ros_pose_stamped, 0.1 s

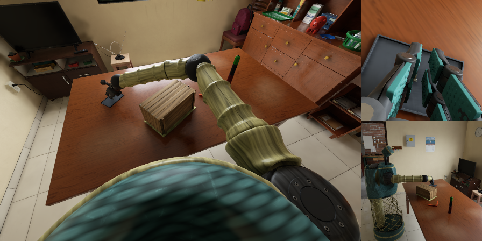R 928 275 46, 48 52 -71, 74 -67 0, 13. Base. Head -17 54. Camera 120 -21 675, 56 -17 -81, -28 -96 0
pose: {position: {x: 0.9277, y: 0.2746, z: 0.0458}, orientation: {x: -0.845, y: -0.373, z: -0.349, w: 0.155}}
gripper: {position: 0.0131}
base: {forward: 0.0000, left: 0.0000, turn_left: 0.000}
head: {pan: -0.288, tilt: 0.942}

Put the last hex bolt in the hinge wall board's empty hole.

pose: {position: {x: 0.9282, y: 0.2754, z: 0.0435}, orientation: {x: -0.845, y: -0.373, z: -0.349, w: 0.155}}
